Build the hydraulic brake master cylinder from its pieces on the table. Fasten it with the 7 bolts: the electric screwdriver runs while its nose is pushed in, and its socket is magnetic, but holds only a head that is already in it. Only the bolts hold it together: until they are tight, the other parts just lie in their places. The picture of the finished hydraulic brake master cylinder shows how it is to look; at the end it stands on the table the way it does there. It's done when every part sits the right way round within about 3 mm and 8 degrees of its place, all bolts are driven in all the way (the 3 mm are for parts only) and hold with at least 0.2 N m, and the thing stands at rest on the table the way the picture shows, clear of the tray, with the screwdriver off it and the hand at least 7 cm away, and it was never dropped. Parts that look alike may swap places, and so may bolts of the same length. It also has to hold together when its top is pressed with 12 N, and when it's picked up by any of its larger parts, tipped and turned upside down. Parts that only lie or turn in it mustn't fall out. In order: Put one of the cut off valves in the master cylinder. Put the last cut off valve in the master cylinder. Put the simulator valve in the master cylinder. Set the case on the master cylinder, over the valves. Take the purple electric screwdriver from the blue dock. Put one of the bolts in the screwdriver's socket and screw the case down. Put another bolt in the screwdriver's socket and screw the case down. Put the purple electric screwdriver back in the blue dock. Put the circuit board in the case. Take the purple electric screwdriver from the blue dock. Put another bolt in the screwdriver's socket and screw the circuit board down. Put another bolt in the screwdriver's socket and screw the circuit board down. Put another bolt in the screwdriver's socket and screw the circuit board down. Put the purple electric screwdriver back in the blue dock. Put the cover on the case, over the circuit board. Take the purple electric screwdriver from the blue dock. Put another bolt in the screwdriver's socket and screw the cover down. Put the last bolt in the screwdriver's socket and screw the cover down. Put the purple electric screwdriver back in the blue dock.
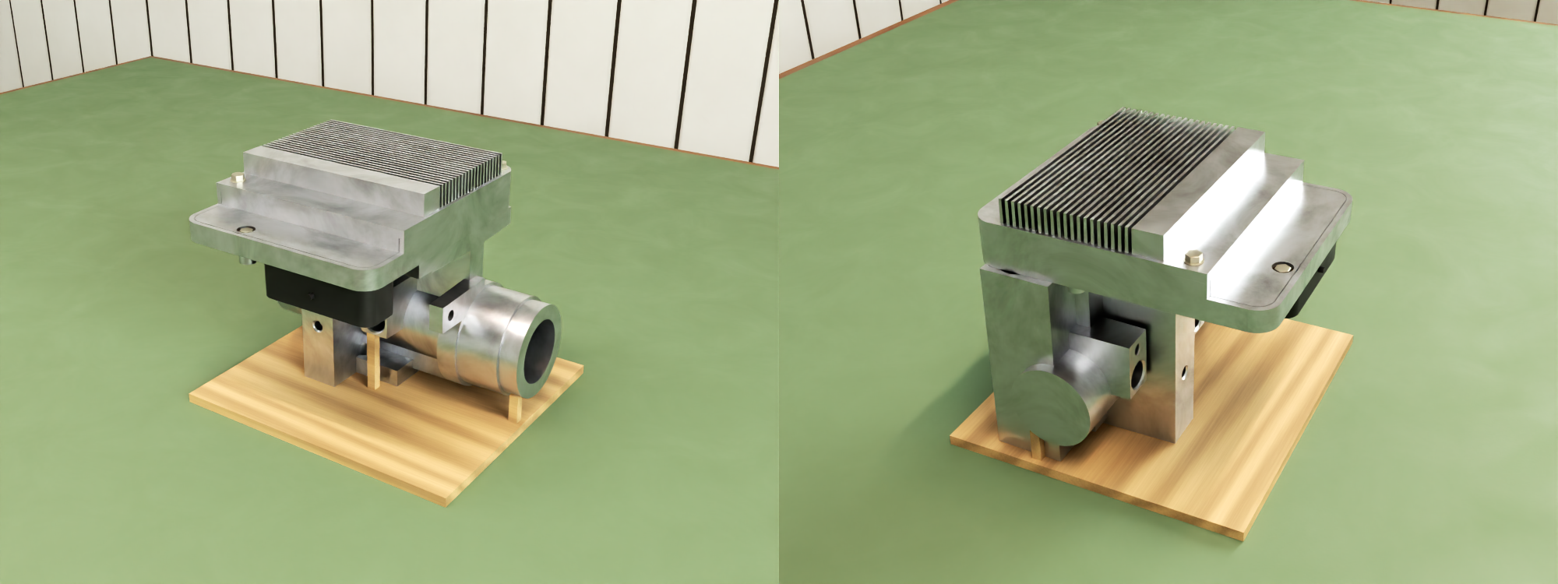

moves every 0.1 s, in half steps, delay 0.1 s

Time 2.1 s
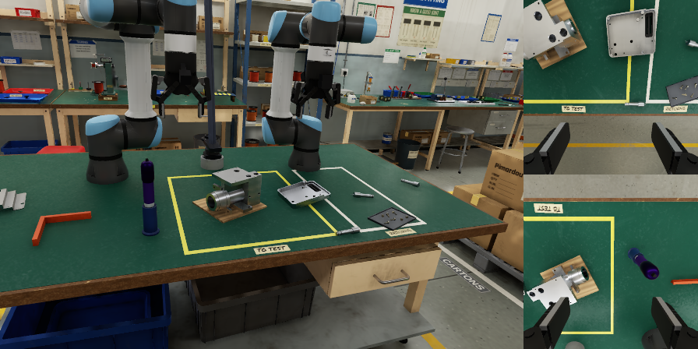C521 R449550476500600500405500468085 L539552507500600500595500532085

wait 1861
R498490500 L500490500
R496468500500496500500 L502470500500504502500
R484472499500484500491 L514476495498516506493
R458510494500460500500 L537518486495538512500
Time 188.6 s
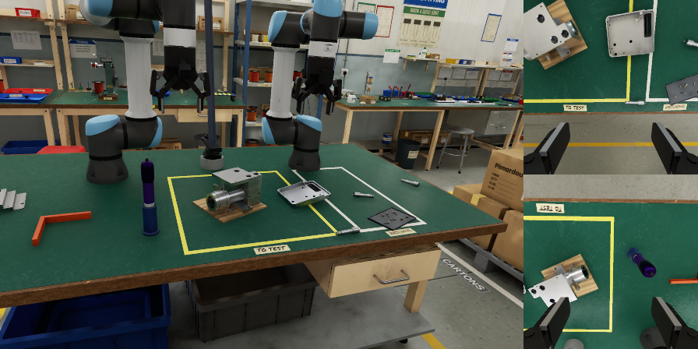C521 R448546476500600500406500466085 L540548507499600499596501529085

R436548489500440500491 L551558481491554516492
R432568491500436500500 L555572481489556515500
R434574493500438500493 L555574479487556515495
R438576493500442502500 L555576477485556515500
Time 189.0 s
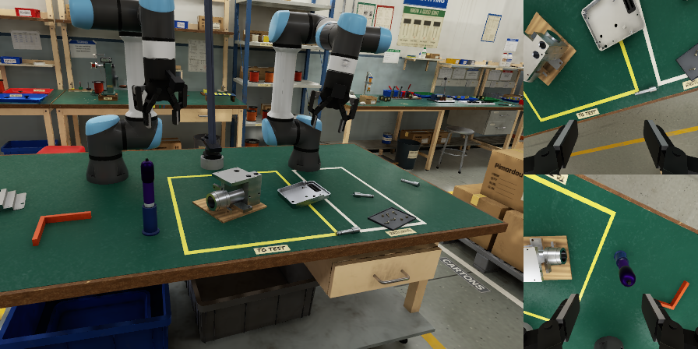C521 R435557474501600500429501429061 L551560503487599496599512490066

R450568495498452502500 L555574477483554513494
R468560498498468502500 L557580477481552513500
R484540499498484500500 L555578479479550513494
R494518500500494500500 L553580479477550511500
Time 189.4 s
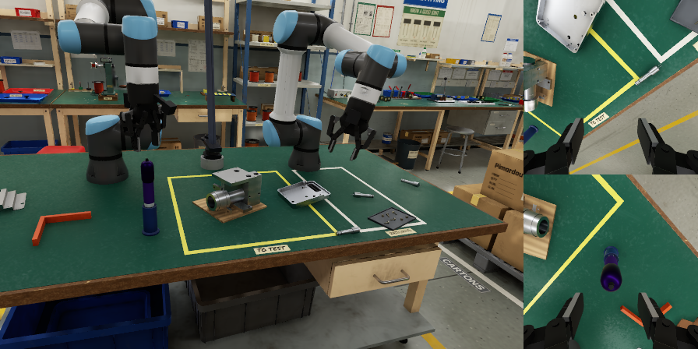C521 R426571473500600500454500411060 L563577497474596492584519450054

R500504500500498502503 L551580477475550511495
R500500500500500502503 L549582478475548511500
R500500500500502500503 L547582480476546509495
R500500500500500500495 L547582480474544509500
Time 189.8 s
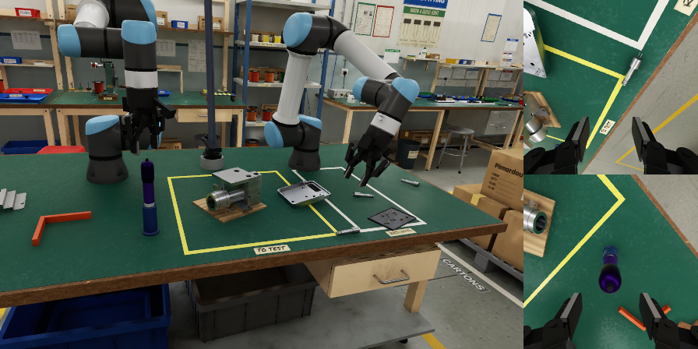C521 R426572473500600500455500410063 L574594493462591488558513420043

R500500500500500500500 L543584480476538507497
L533584484480530505500
R500500500 L518576491486520503500
L504562498
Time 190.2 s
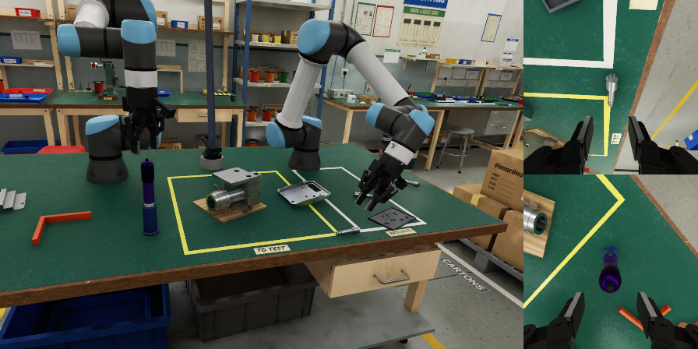C521 R426572473500600500455500411058 L583613489453587485534501406040

L496540500
L496518502
hold
hold
